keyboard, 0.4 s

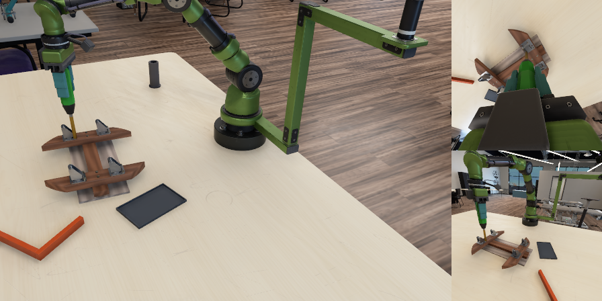R -422 474 1035, 0 100 0, 3 0 100, 34. Camera 674, 2 54 84, 100 -3 0

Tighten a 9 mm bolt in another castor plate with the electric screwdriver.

> x34
